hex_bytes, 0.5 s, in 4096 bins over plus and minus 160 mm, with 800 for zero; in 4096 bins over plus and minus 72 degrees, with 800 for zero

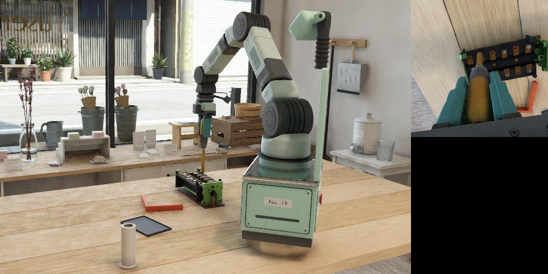R 8 386 2008, 0 100 0, 42 0 -91, 30. Camera 623, 1 20 98, 100 -3 0

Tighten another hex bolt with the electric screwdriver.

8167F9835800800800C9B
